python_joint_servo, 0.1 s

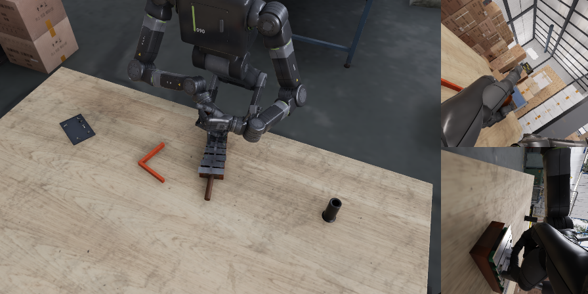R joints 32 14 -73 112 9 -48 -39, 352 152 55, 76 23 -61, -29 96 1, 0, tips 18 39 106, 20 50 107, 7 44 64, -10 42 57, -22 41 52. L joints 3 25 -9 107 123 -60 9, 353 79 212, -41 -89 19, -91 39 -11, 0, tips 68 -94 79, 22 -32 70, 5 -30 61, -11 -29 59, -29 -50 72. Torso joints 282. Base. Camera 1167 517 1083, -58 -25 -77, -40 91 1
right.servo_j([0.556, 0.237, -1.279, 1.954, 0.163, -0.846, -0.673])
right.gripper.move(0.000)
right.move_thumb(0.018, 0.039, 0.106)
right.move_index(0.020, 0.050, 0.107)
right.move_middle(0.007, 0.044, 0.064)
right.move_ring(-0.010, 0.042, 0.057)
right.move_little(-0.022, 0.041, 0.052)
left.servo_j([0.060, 0.440, -0.151, 1.864, 2.149, -1.049, 0.151])
left.gripper.move(0.000)
left.move_thumb(0.068, -0.094, 0.079)
left.move_index(0.022, -0.032, 0.070)
left.move_middle(0.005, -0.030, 0.061)
left.move_ring(-0.011, -0.029, 0.059)
left.move_little(-0.029, -0.050, 0.072)
torso.move(0.282)
base.move(0.000, 0.000, 0.000)

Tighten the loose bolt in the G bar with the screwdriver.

right.servo_j([0.553, 0.237, -1.280, 1.947, 0.160, -0.841, -0.673])
right.move_thumb(0.018, 0.043, 0.104)
right.move_index(0.020, 0.047, 0.106)
right.move_little(-0.021, 0.041, 0.053)
left.servo_j([0.059, 0.448, -0.147, 1.891, 2.151, -1.032, 0.187])
left.move_thumb(0.064, -0.096, 0.080)
left.move_index(0.022, -0.035, 0.064)
left.move_middle(0.005, -0.033, 0.058)
left.move_ring(-0.011, -0.031, 0.056)
